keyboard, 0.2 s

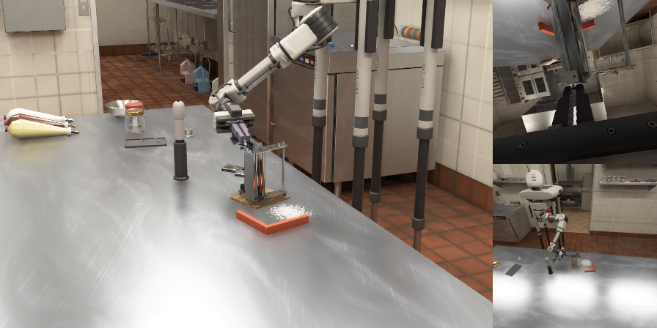R -9 479 1765, 30 24 -92, 95 0 30, 6. Base. Camera 648, 0 30 95, 100 1 0

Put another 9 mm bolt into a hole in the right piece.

> d1 f1 s1 x6
